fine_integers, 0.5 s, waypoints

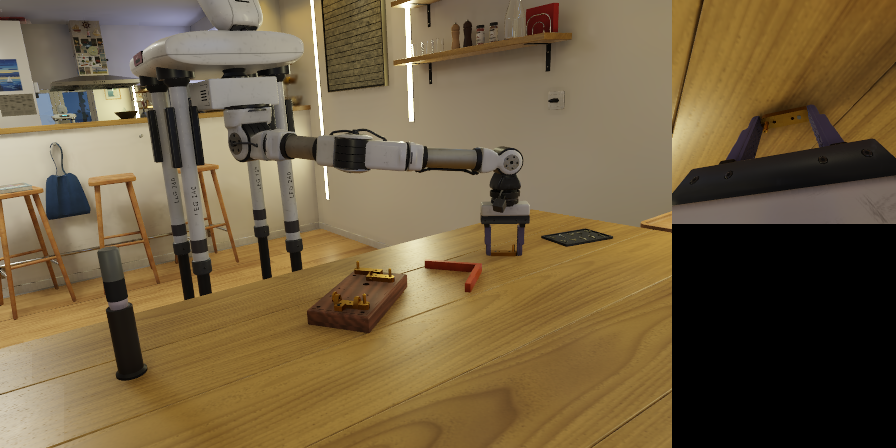R 769 427 13, 0 -1 -100, -70 -71 1, 63. Base. Camera 1555 -511 399, -84 49 -24, 52 85 -7
76887,42735,1347,28994,-11913,18,6260,0,0,0

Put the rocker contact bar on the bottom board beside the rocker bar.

76887,42735,3847,29041,-11975,-79,5261,0,0,0
